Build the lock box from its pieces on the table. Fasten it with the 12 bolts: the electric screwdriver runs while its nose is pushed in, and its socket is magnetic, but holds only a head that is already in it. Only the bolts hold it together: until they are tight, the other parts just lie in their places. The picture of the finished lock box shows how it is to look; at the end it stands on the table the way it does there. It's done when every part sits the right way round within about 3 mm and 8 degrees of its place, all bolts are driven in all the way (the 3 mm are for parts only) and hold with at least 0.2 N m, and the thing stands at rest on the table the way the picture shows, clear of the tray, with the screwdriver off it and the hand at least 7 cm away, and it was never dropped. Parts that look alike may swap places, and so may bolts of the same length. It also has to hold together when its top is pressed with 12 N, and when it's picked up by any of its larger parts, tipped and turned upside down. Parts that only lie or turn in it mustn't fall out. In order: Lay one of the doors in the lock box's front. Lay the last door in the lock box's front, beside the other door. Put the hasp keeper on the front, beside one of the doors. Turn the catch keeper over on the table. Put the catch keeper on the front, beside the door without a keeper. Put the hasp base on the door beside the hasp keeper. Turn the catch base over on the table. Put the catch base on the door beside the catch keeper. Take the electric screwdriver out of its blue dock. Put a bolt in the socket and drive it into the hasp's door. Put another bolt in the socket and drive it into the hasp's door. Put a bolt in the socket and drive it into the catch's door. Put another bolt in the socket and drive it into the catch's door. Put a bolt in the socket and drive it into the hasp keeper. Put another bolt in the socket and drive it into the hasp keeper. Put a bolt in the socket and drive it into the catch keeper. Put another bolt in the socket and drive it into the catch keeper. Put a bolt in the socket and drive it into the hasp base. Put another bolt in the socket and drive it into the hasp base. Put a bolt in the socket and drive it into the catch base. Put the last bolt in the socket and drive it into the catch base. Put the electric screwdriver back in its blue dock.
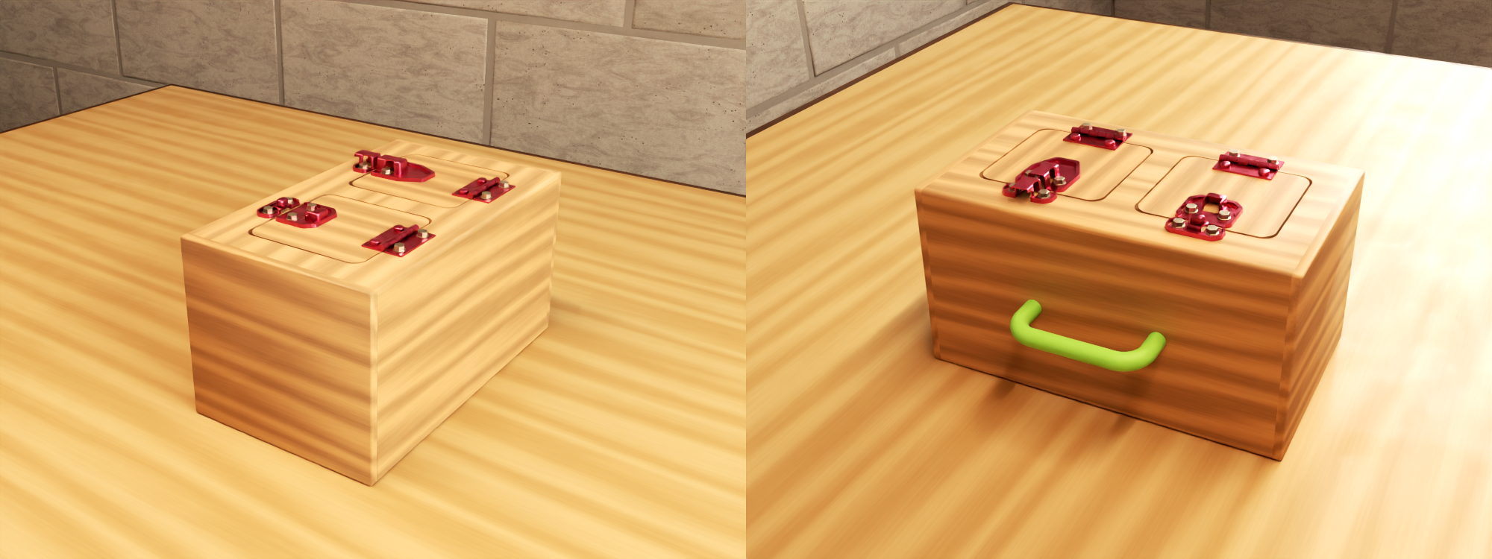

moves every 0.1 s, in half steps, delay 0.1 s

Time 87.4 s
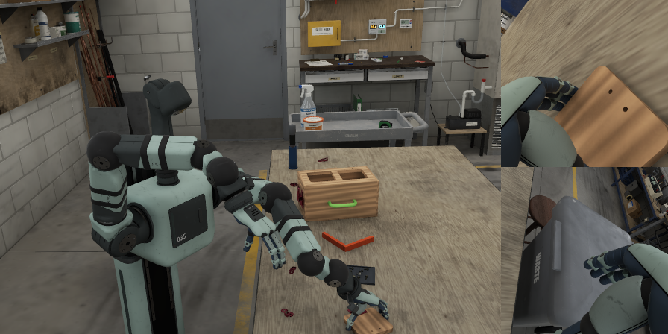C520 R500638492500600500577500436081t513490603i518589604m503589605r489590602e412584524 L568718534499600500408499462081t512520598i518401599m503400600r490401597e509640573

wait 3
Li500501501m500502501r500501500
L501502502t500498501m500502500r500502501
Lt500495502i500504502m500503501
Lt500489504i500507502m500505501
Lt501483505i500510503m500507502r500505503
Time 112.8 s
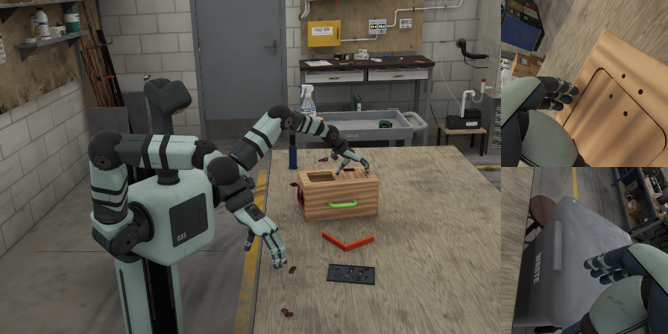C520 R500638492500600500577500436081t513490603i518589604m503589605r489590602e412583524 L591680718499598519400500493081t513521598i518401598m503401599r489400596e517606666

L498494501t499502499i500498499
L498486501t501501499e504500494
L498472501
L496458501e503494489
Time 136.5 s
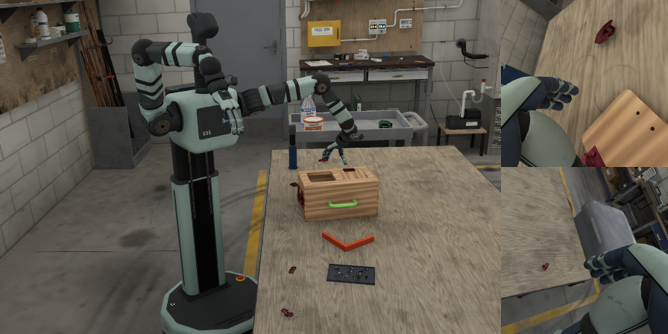C520 R479602626500600500553500415081t513490603i518589604m503589605r489590602e405548683 L590704818501600499560499420081t512519599i518402599m504400599r489400596e566602775

L497538497499498498500t500502499i500499499
L494544496i500498499
L496542495
L497534497
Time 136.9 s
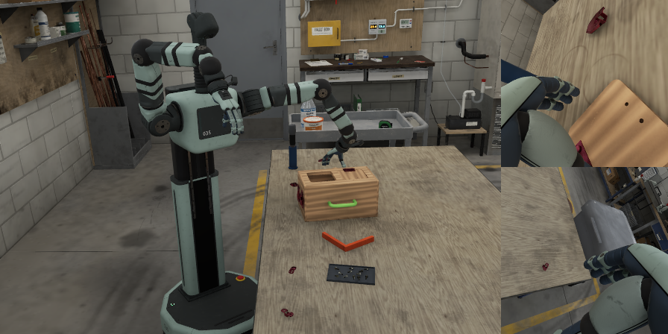C520 R479602626500600500553500415081t513490603i518589604m503589605r489590602e405548683 L590713817501600499561498421081t512519599i518402599m504400599r489400597e567609775

L497524499
L496514499
L496506501
L496502501
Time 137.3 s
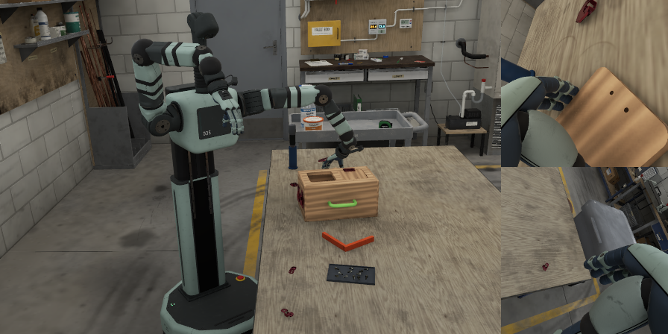C520 R479602626500600500553500415081t513490603i518589604m503589605r489590602e405548683 L590718816501600499561498421081t512520598i518401598m504400599r489400597e567613775

L498500501
hold
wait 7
L496500501
L497502503
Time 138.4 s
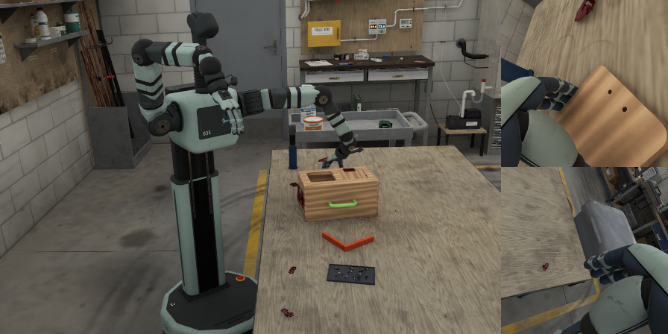C520 R479602626500600500553500415081t513490603i518589604m503589605r489590602e405548683 L590718816502600498561498421081t512520598i518401598m504400599r489400597e567613775

hold
L498500501
hold
hold
hold
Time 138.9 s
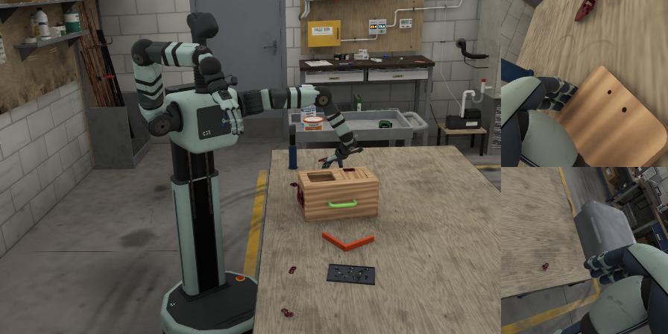C520 R479602626500600500553500415081t513490603i518589604m503589605r489590602e405548683 L590718817501600499561498421081t512520598i518401598m503401600r489400597e567614775

Lm500501501
hold
Lt500498501i500502501m500502501r500503502
L498502501t500497501i500501500m500501500
Lt500492504i500504502m500502501r500502501
Lt500486505i500507503m500504502
Lt501484505i500508503m500505502r500503502
Lm500506502
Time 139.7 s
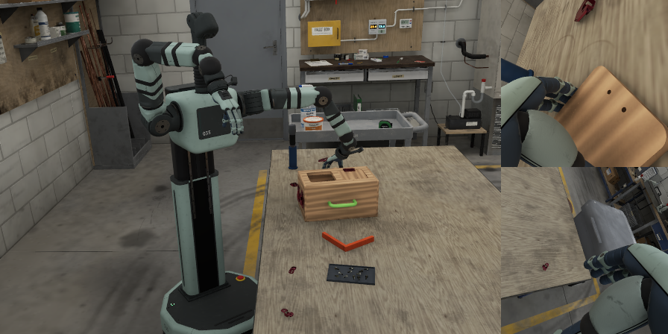C520 R479602625500600500553500415081t513490603i518589604m503589605r489590602e405548683 L590718817501600499561499421081t512515601i518405600m503400600r489403598e567614775

Lt501486503i499508503m500507502r500504502
Lr500504501
Li499509503m500507502r500505501
Lt500487503r500504501
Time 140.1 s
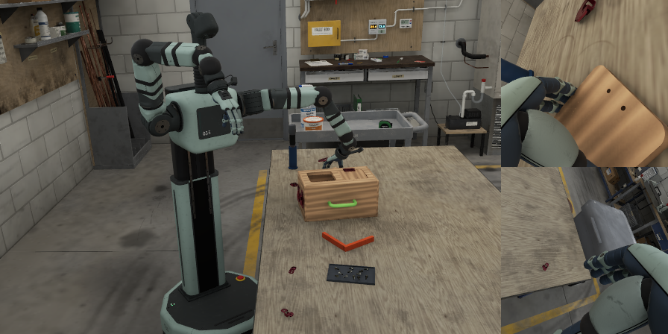C520 R479602626500600500553500415081t513490603i518589604m503589605r489590602e405548683 L590718817501600499561499421081t513513601i518404600m503402600r489404599e567614775

Lt499487503i500510503r500502501
hold
Lr501502501
Lr501503501
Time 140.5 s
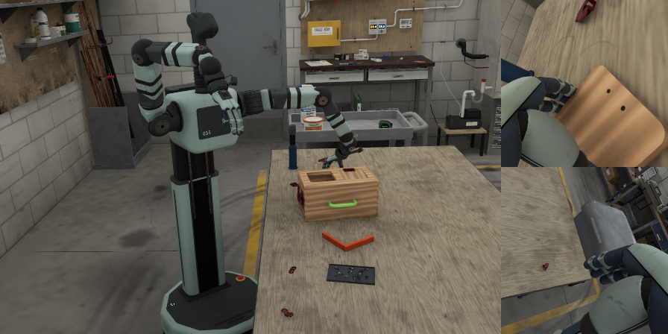C520 R479602626500600500553500415081t513490603i518589604m503589605r489590602e405548683 L590718817501600499561499421081t512513601i518405600m503402600r489404599e567614775

hold
hold
Lr500503501
hold
hold
hold
hold
hold
Lm501506502
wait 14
Li500510504
hold
hold
Lm500506502
hold
Lt499488503
hold
hold
Lt500487503
L499500498
L499494498
L500486494497504499500
L495472485498512501500m500503501
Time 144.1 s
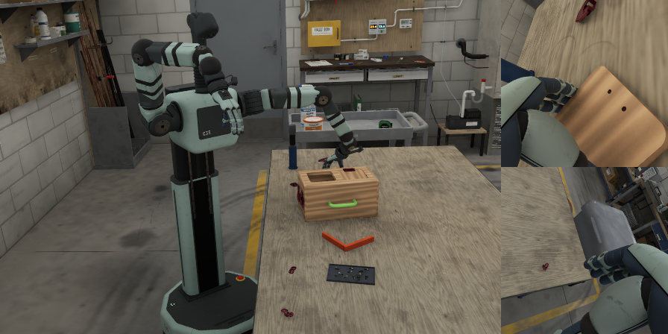C520 R480602626500600500553500415081t513490603i518589604m503589605r489590602e405548683 L590717816501600499560498420081t512514601i518405601m503405601r490405599e567612775

L489458472498520501500i499510503m500502501
L484444459498528501500e492434458
L483436451499536503500
L482434445499542504500
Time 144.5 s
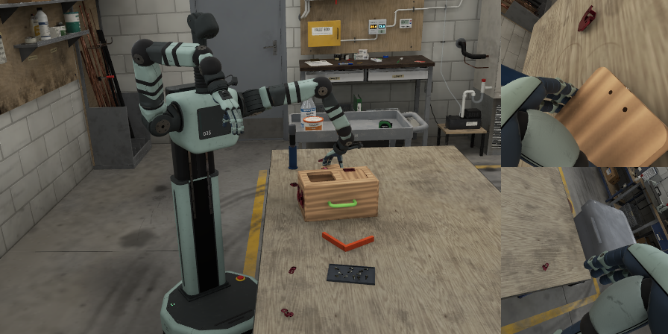C520 R479602626500600500553500415081t513490603i518589604m503589605r489590602e405548683 L588709810500600497547498412081t512513601i518405600m503405601r489405599e566603770

L482434441499544504500
L480434439499544504500
L478434436499546504500
L480436435500546506500
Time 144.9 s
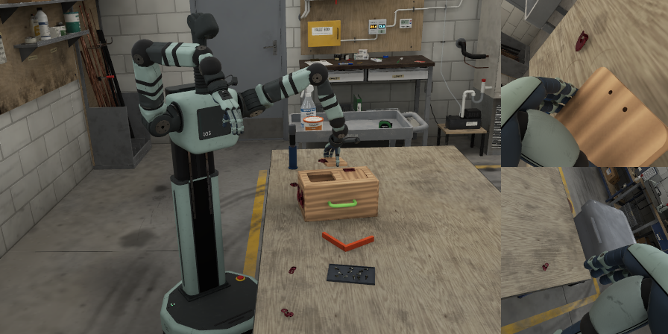C520 R480602625500600500553500415081t513490603i518589604m503589605r489590602e405549683 L584695797496600498516498401081t512513601i518405600m503405601r489405599e560587758

L481434437500546506500
L481436437500546506500m500502500
L478436436499546504500
L478438436501544504500
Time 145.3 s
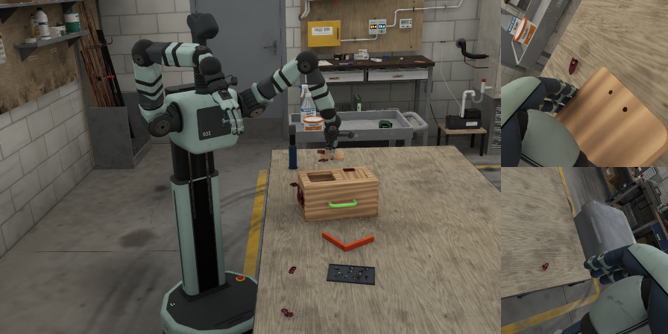C520 R479602625500600500553500415081t513490603i518589604m503589605r489590602e405548683 L580681783491600500481498402081t512513601i518405600m503405601r489405599e549573747

L476444434502544506500
L476456428502546506500
L476466422501546504500
L476478417503544503500
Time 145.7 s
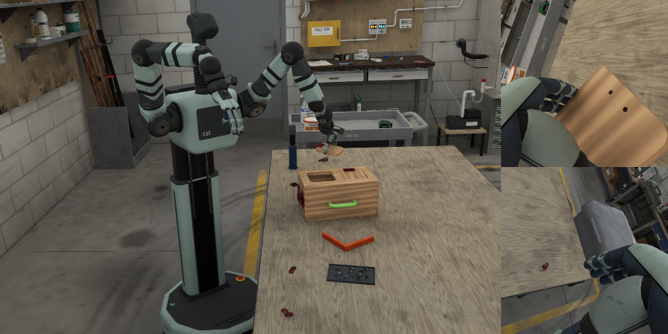C520 R479602626500600500553500415081t513490603i518589604m503589605r489590602e405548683 L575670766489599506446499416081t512513601i518405600m503405601r489405599e531561738

L475488412503544503500
L472496410503546503500
L472498410503546503500
L471498415503544503500
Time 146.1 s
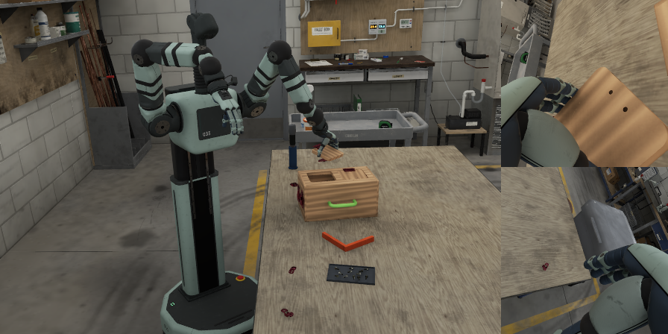C520 R479602625500600500553500415081t513490603i518589604m503589605r489590602e405548683 L570669749489599512424499435081t512513601i518405600m503405601r489405599e522560731

L472498417503544503500m500501500
L472498417503546503500
L472500417505546503500
L474506422504542501500e476508479
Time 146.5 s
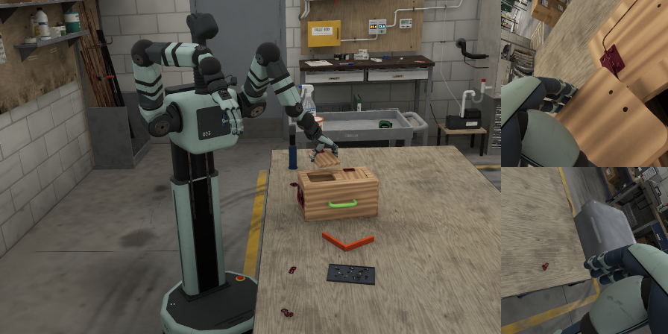C520 R479602625500600500553500415081t513490603i518589604m503589605r489590602e405548683 L563669729493598519405499468081t512513601i518405600m503404601r489405599e508561723

L475512430503538501500e497508484
L481516443503532501500r500503501
L487518460502522499500e509514489
L490516478500512500500
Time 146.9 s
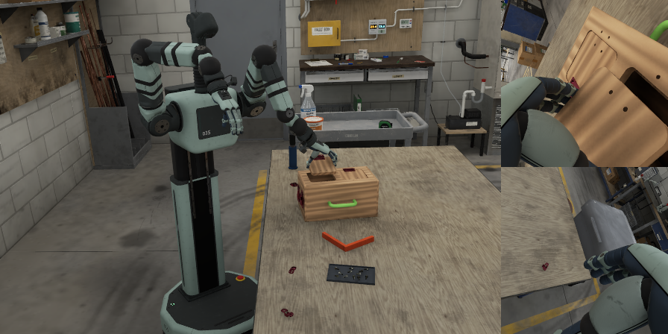C520 R479602625500600500553500415081t513490603i518589604m503589605r489590602e405548683 L559672716497597523400499491081t512513601i518405600m503404601r489405599e508563720

L496510493e520508497
L500504500500502500500
Lt499487503
hold
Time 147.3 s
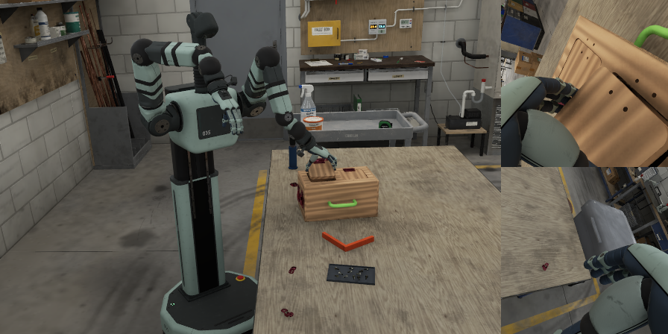C520 R479602625500600500553500415081t513490603i518589604m503589605r489590602e405548683 L559674715498597523400499494081t512513601i518405600m503404601r489405599e510564719

hold
Li500510503
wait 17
Lt500486503
Lm500501500
Li499511503
hold
hold
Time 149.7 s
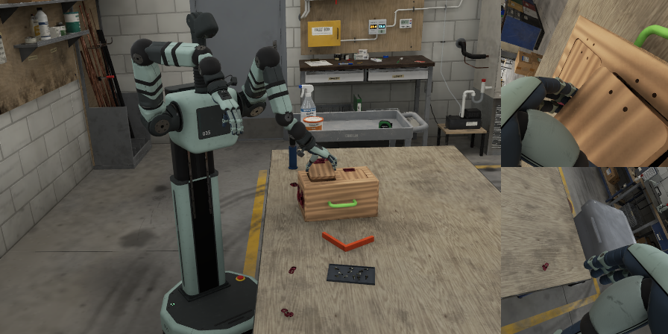C520 R479602625500600500553500415081t513490603i518589604m503589605r489590602e405548683 L559674715498597523400499494081t512513601i518405600m503404600r489405599e510564719

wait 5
Li500511504
hold
hold
hold
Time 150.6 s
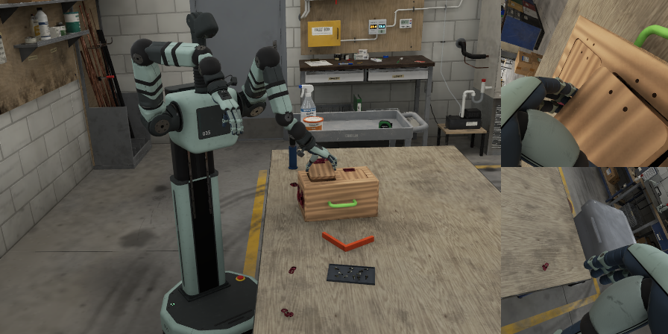C520 R479602625500600500553500415081t513490603i518589604m503589605r489590602e405548683 L559674715498597523400499494081t512513601i518405600m503404600r489405599e510564719

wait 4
Lr501504501
hold
L499500503497500499500
L499502503r500503501
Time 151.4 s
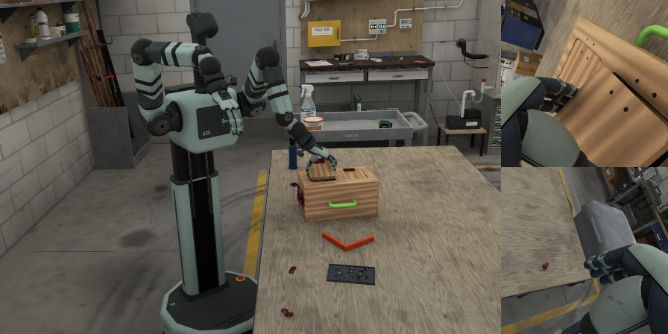C520 R479602625500600500553500415081t513490603i518589604m503589605r489590602e405548683 L559674715498597523400499494081t512513601i518405601m503404600r490405599e510564719

L499504504496500499500
L500506506493498498500
L500508506
L499510504496500499500
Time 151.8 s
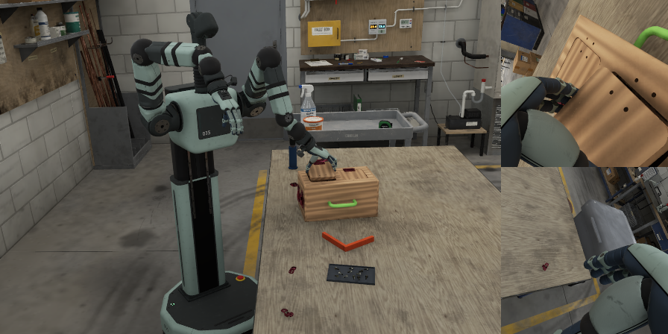C520 R479602625500600500553500415081t513490603i518589604m503589605r489590602e405548683 L559676716499598519400500493081t512513601i518405601m503404600r490405599e511564719

L499508503
L499508503
L499506503
L499504503
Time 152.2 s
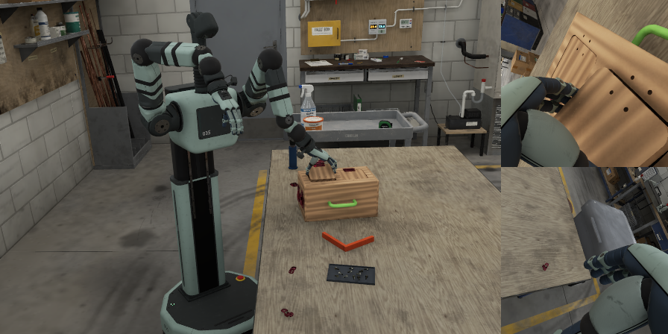C520 R479602625500600500553500415081t513490603i518589604m503589605r489590602e405548683 L559678716499598518400500493081t512513601i518405601m503404600r490405599e513566718

hold
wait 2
L501498502
hold
hold
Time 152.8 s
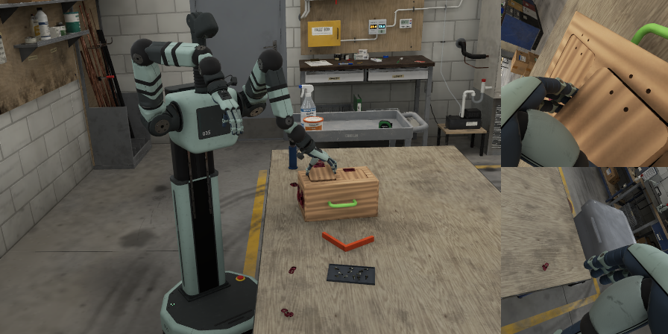C520 R479602625500600500553500415081t513490603i518589604m503589605r489590602e405548683 L559678716499598518400500493081t512513601i518405601m503404600r490405599e513566718

hold
hold
Lt499487503
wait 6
Lm501500500
Lt500487503
hold
Lm500501500
hold
hold
hold
hold
Lm499500500
hold
hold
hold
L498500501499500498500
L497502499497500499500
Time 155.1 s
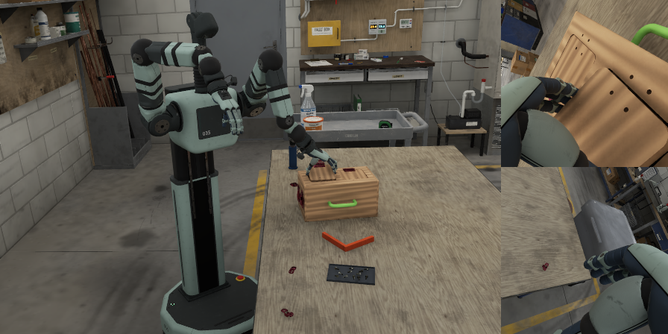C520 R479602625500600500553500415081t513490603i518589604m503589605r489590602e405548683 L559678716499598518400500493081t512513601i518405601m503404600r490405599e513566718

L499502498497500499500r500504502
L500502500
L500502500
Lt501487503m501501500r500505502
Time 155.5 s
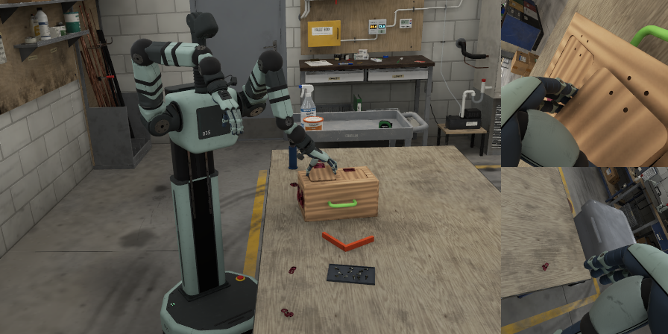C520 R479602625500600500553500415081t513490603i518589604m503589605r489590602e405548683 L559679716500599517400501493081t512513601i518405601m503404600r489405600e513567718

L500502500
L498502501
L498502501r501505502
hold
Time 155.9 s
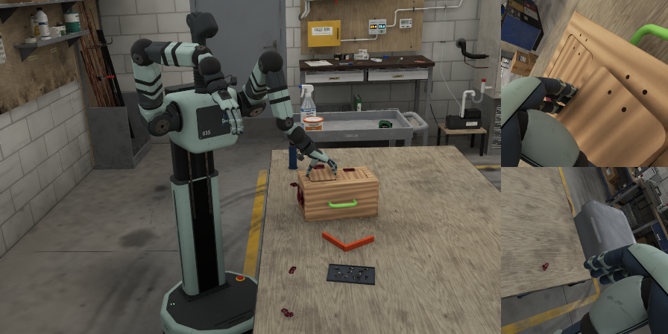C520 R479602625500600500553500415081t513490603i518589604m503589605r489590602e405548683 L559679716500599517400501493081t512513601i518405601m504404600r489405600e513567717

L500502500m499500500r501506502
hold
hold
L498500501
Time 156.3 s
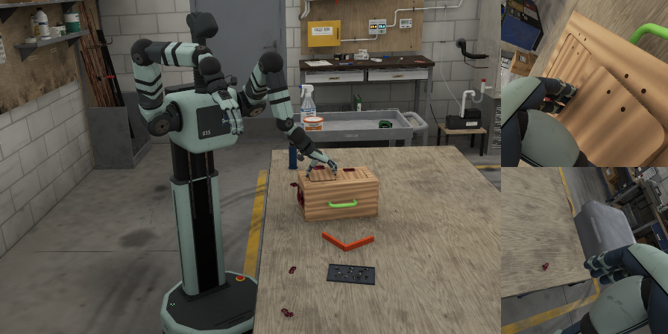C520 R479602626500600500553500415081t513490603i518589604m503589605r489590602e405548683 L559680716500599516400501493081t512513601i518405601m503404600r489406600e513568717

Lm501504502
hold
hold
Lm500502501
hold
hold
Lr500505502
Lt502486503
hold
hold
Lm499503500
hold
hold
Lm500502501r501504501
hold
hold
Lr501505502
hold
hold
Lr500504501
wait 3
Lr501505501
Lt501486504
hold
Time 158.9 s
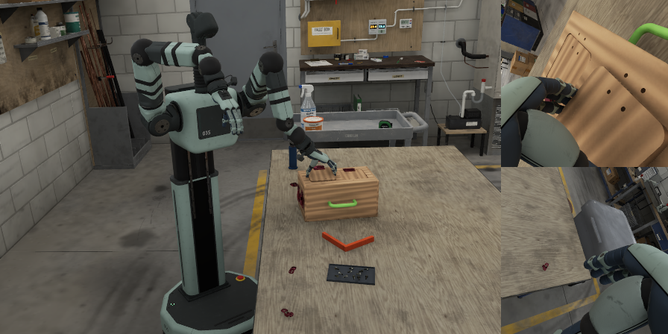C520 R479602625500600500553500415081t513490603i518589604m503589605r489590602e405548683 L559680716500599516400501493081t512513601i518405601m503405601r489406600e513568717

Lr500503501
hold
L500500500509500501500t502484504
L500502500517500501500
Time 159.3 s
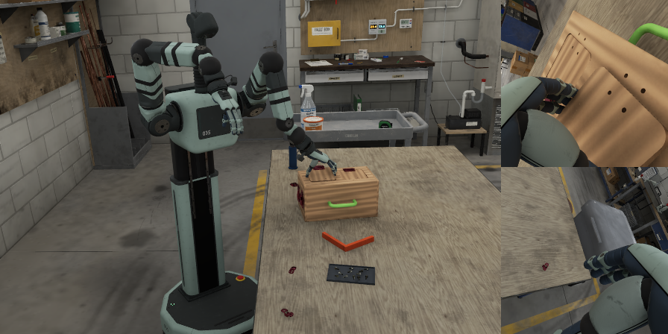C520 R479602625500600500553500415081t513490603i518589604m503589605r489590602e405548683 L559680716500599516400501493081t512514601i518406601m503405601r489406600e513568717

L500502500515500499500
hold
L499502503i501510503
hold
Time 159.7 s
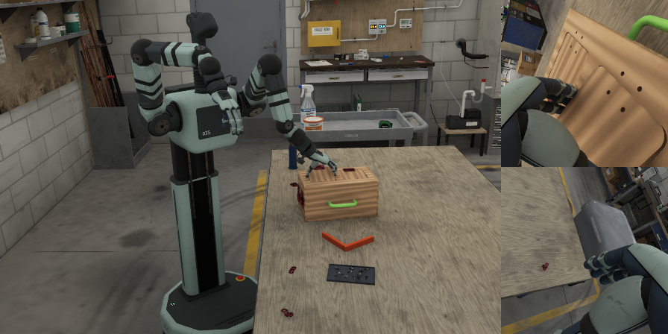C520 R479602625500600500553500415081t513490603i518589604m503589605r489590602e405548683 L559680716499597525400501493081t512514601i517406601m503405601r489406600e512569715

hold
hold
hold
Lm499501500
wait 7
Lm500502500
hold
hold
hold
Lr501502501
Lt501484503
hold
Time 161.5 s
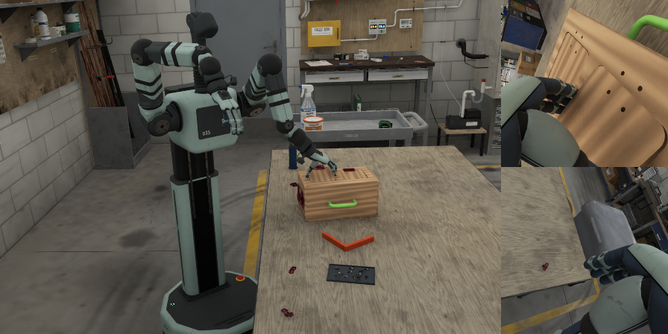C520 R479602625500600500553500415081t513490603i518589604m503589605r489590602e405548683 L559680716499597525400501493081t512514601i518406601m502405601r490406600e512569715

Lt501484504r500503501
Lm501502501
hold
hold
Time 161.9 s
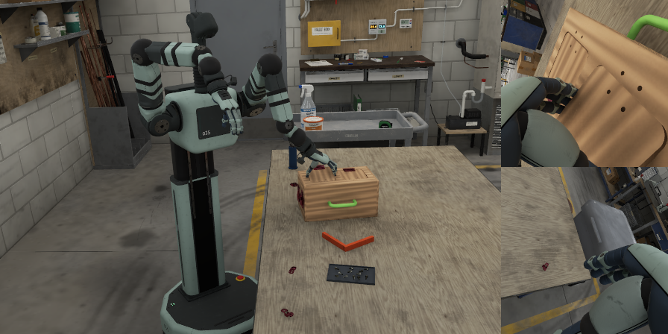C520 R479602625500600500553500415081t513490603i518589604m503589605r489590602e405548683 L559680716499597525400501493081t512514601i518405601m503405601r489406600e512569715

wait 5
Lt501487503i500508503m500501500r500502501
L500502500t501490503i500506503m500499500
Lt501492502i500505502
Lt502494502i500505502r500502500
Lt501496501i500503501r500501500
Lt500499500i500501500r500501500
Lt500501500i500499500r500499500
Lt500501500i500499500m500499499
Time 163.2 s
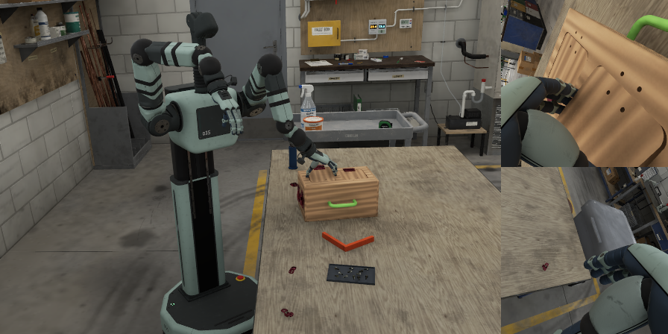C520 R479602625500600500553500415081t513490603i518589604m503589605r489590602e405548683 L560680716499597525400501493081t511515600i517404600m503404601r489405600e512570715

hold
Lt501500500r500499499
Lt499502498i500499499m500499499r500498498
Lm500499500
Lt501502498m500500501
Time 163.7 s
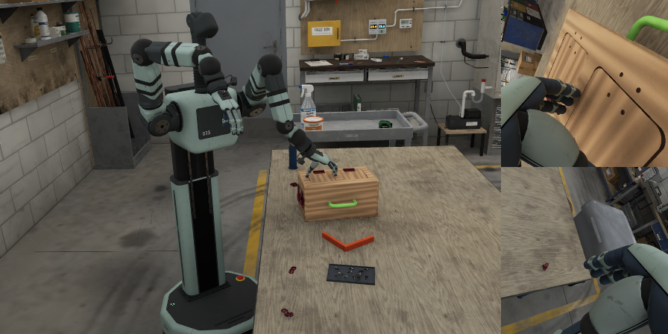C520 R479602625500600500553500415081t513490603i518589604m503589605r489590602e405548683 L560680716499597525400501493081t511516600i517403600m503403600r489404599e512570715

L499500503t501501500m500500501
Lt501502499i500498499m500499499r500497498
Lr500496498
Lt501502499
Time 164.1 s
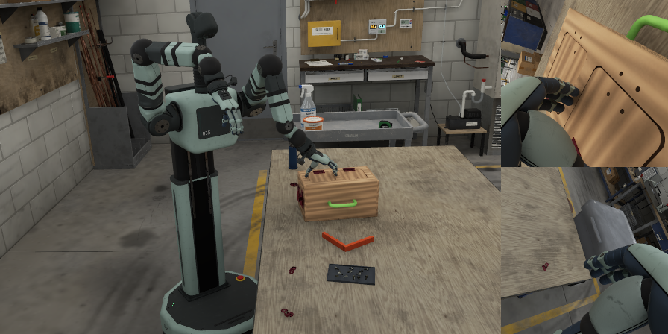C520 R479602625500600500553500415081t513490603i518589604m503589605r489590602e405548683 L560680716499597525400501493081t512519598i517402599m503402600r489401597e512570714

hold
Lm500499500
Lr500501500
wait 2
Lt500502499i500498499m500498499r500498499
Lt500502498i500498498m500498498
hold
Lt500501499
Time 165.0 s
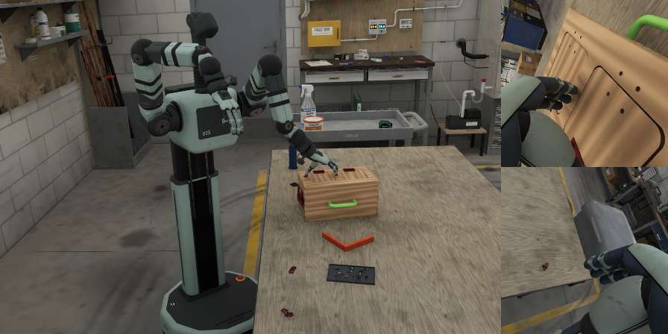C520 R479602625500600500553500415081t513490603i518589604m503589605r489590602e405548683 L559681716499597525400501493081t513521597i517399597m503399598r489398596e512570714

L499496503
L499490503
L499480503
L499464503
L499450503
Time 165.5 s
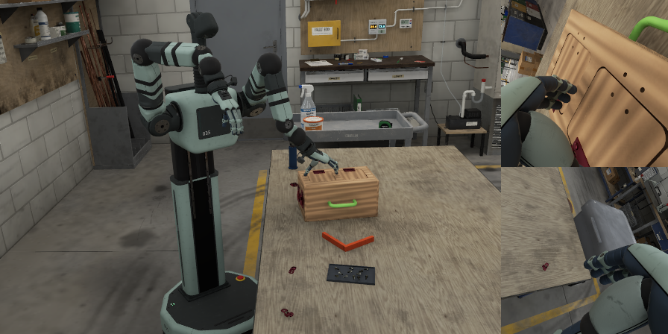C520 R479602625500600500553500415081t513490603i518589604m503589605r489590602e405548683 L560679716499597525400501493081t512522596i517399597m503399598r489398595e511568716

L498444501
L498446501
L498460501501500502500
L501476502
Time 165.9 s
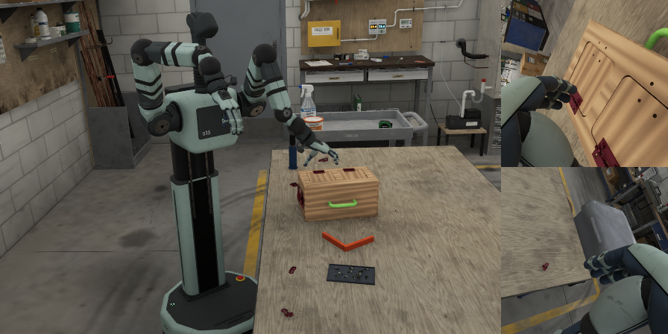C520 R479602625500600500553500415081t513490603i518589604m503589605r489590602e405548683 L559668716499597525400501493081t512522596i517399597m503399598r489398595e507560722

L501488502
hold
hold
hold
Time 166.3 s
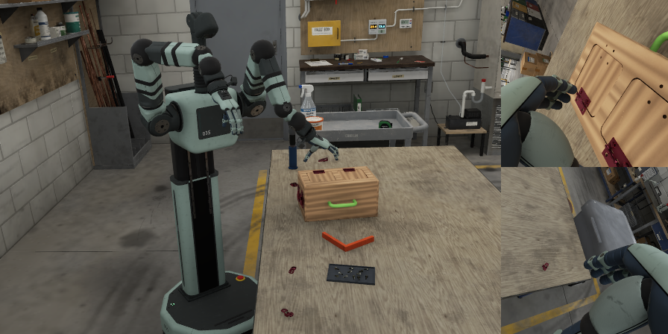C520 R479602625500600500553500415081t513490603i518589604m503589605r489590602e405548683 L559664716499597525400500493081t512522596i517399597m503399598r489398595e506558725

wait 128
B501498501
B506493505
B513486510
B520477516
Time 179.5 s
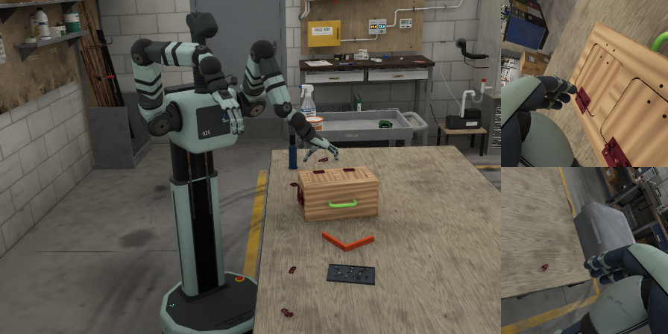C520 R480601624500600499554500416081t513490603i518589604m503589605r489590602e405548678 L559664715498597525400500492081t512522596i517399597m503399598r489398595e506558722

B527469521
B533462526
B539457530
B542454533
